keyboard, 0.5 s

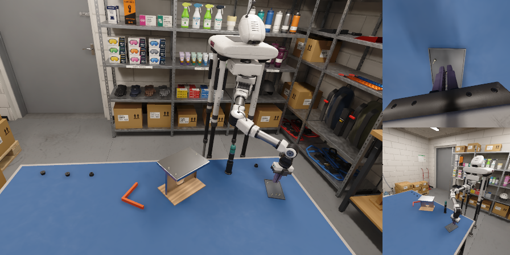R 564 896 977, -13 99 1, 99 13 9, 6. Base. Camera 1700, 3 50 87, 100 -7 0

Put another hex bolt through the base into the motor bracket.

> a44 r26 s9 k9 e36 j10 x6
